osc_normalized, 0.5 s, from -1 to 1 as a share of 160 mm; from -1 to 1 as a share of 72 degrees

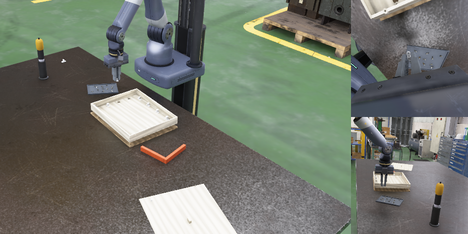R 402 72 85, 0 -1 -100, 100 -10 0, 9. Base. Camera 1515 1593 1062, -60 -59 -54, -73 68 5

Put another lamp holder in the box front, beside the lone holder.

[0.092, 0.659, -0.039, -0.003, -0.001, 0.018, 0.87, 0.000, 0.000, 0.000]
